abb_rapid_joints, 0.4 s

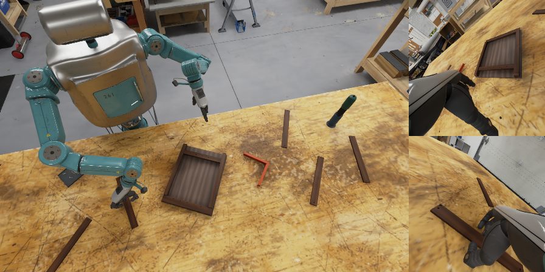R joints 78 18 -93 73 49 -105 156, 553 -199 6, 14 -1 -99, -7 -100 0, 23, tips 17 20 106, 17 73 108, 6 43 74. L joints 16 49 2 144 46 -103 38, 387 302 153, -10 0 -100, -100 0 10, 72, tips 15 12 123, 15 -105 124, 6 -43 75. Torso joints 253. Base. Camera 973 -25 961, -47 28 -84, 54 84 -3
T_ROB_R: MoveAbsJ [77.9,17.6,-93.1,73.3,49.3,-105.1,155.7], vmax, fine, tool0;
T_ROB_R: g_MoveTo 22.8;
T_ROB_R: Set_thumb [16.6,20.5,106.1];
T_ROB_R: Set_index [16.6,73.3,107.7];
T_ROB_R: Set_middle [6.5,43.3,73.8];
T_ROB_L: MoveAbsJ [15.5,49.3,2.1,143.9,45.9,-103.4,37.9], vmax, fine, tool0;
T_ROB_L: g_MoveTo 71.7;
T_ROB_L: Set_thumb [15.2,12.3,123.0];
T_ROB_L: Set_index [15.1,-105.4,123.7];
T_ROB_L: Set_middle [5.8,-43.3,74.7];
Set_torso [253.1];
Set_base [0.0,0.0,0.0];

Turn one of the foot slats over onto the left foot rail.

T_ROB_R: MoveAbsJ [77.3,17.3,-93.2,71.8,48.9,-104.3,155.6], vmax, fine, tool0;
T_ROB_R: Set_thumb [17.1,19.9,106.1];
T_ROB_R: Set_index [16.6,73.4,107.8];
T_ROB_R: Set_middle [6.5,43.5,73.9];
T_ROB_L: g_MoveTo 71.9;
T_ROB_L: Set_thumb [15.1,12.0,123.1];
T_ROB_L: Set_index [14.9,-105.7,124.2];
T_ROB_L: Set_middle [5.8,-44.2,74.7];
